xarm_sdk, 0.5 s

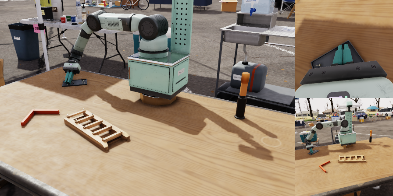R 103 -574 21, 72 27 -64, 35 -94 0, 6. Camera 1232 675 616, -78 -47 -40, -52 86 0
arm.set_servo_cartesian([102.8, -573.6, 21.4, -179.8, -50.3, 20.6])
arm.set_gripper_position(54)

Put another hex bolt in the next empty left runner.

arm.set_servo_cartesian([132.4, -538.5, 65.5, -180.4, -45.4, 23.6])
arm.set_gripper_position(2)
